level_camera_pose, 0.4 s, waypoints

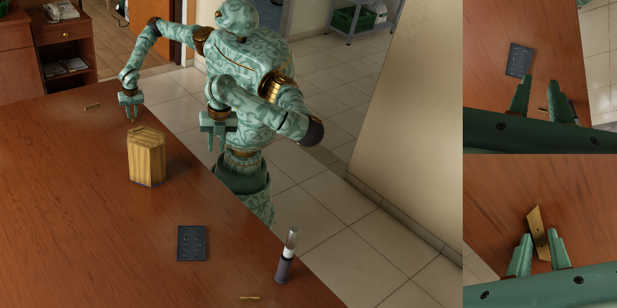R -370 1116 1654, 0 100 0, -93 0 -37, 23. L 23 791 1030, 0 100 0, 99 0 13, 24. Base. Camera 1133, 6 62 78, 100 -9 0
R407779663500600500407500463023 L506698508500600500599500513024 B500500500

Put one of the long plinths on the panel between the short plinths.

R407780664
